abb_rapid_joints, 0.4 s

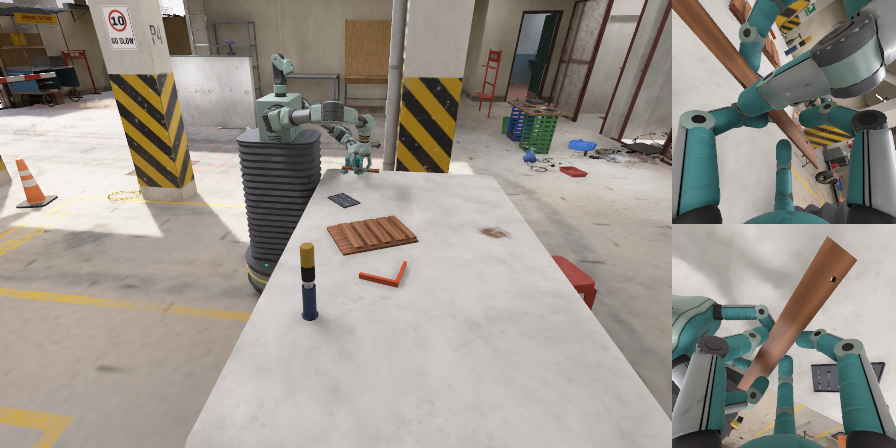R joints 105 32 -115 105 -96 78 -48, 467 -128 107, -8 12 -99, 1 -99 -12, 32, tips 0 -27 147, 18 13 145, -18 13 146. L joints 53 28 -83 102 -47 19 -89, 417 -133 95, 0 -100 -10, 0 -10 100, 36, tips 0 26 133, 22 -13 133, -22 -13 133. Torso joints 293. Base. Camera 584 -1882 702, -12 88 -47, 99 14 0
T_ROB_R: MoveAbsJ [105.3,32.2,-115.2,104.8,-96.3,78.0,-47.8], vmax, fine, tool0;
T_ROB_R: g_MoveTo 31.8;
T_ROB_R: Set_thumb [0.0,-27.2,147.1];
T_ROB_R: Set_index [17.5,13.2,145.2];
T_ROB_R: Set_middle [-18.4,13.1,145.7];
T_ROB_L: MoveAbsJ [52.5,27.6,-82.7,102.1,-47.4,19.4,-88.6], vmax, fine, tool0;
T_ROB_L: g_MoveTo 35.7;
T_ROB_L: Set_thumb [0.0,26.0,132.9];
T_ROB_L: Set_index [21.9,-13.4,132.9];
T_ROB_L: Set_middle [-22.4,-13.0,133.1];
Set_torso [293.3];
Set_base [0.0,0.0,0.0];

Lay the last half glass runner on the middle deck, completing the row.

T_ROB_R: MoveAbsJ [105.3,32.3,-115.2,104.9,-96.3,78.0,-47.7], vmax, fine, tool0;
T_ROB_R: g_MoveTo 17.0;
T_ROB_R: Set_thumb [0.0,-20.7,145.3];
T_ROB_R: Set_index [16.0,9.3,144.7];
T_ROB_R: Set_middle [-17.0,8.4,144.5];
T_ROB_L: MoveAbsJ [51.5,32.2,-80.5,104.4,-47.2,22.7,-90.2], vmax, fine, tool0;
T_ROB_L: Set_thumb [0.0,25.9,132.9];
T_ROB_L: Set_index [22.1,-13.4,132.9];
T_ROB_L: Set_middle [-22.5,-13.1,133.1];
